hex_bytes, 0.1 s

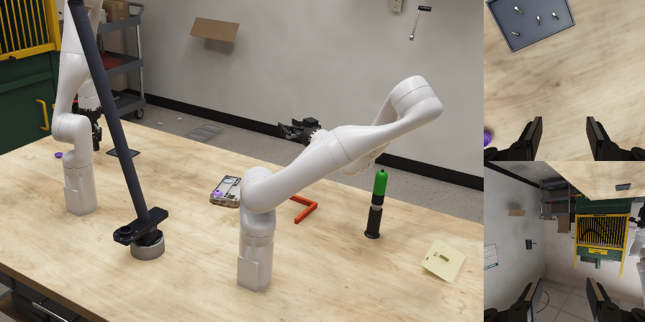R 174 646 1564, -55 0 84, -84 0 -55, 52. L -540 815 1749, -1 100 -4, 62 -3 -78, 52. Camera 917, 1 45 89, 100 -2 0

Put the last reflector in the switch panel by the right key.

8008008018008008006427896ED81080381277E64C
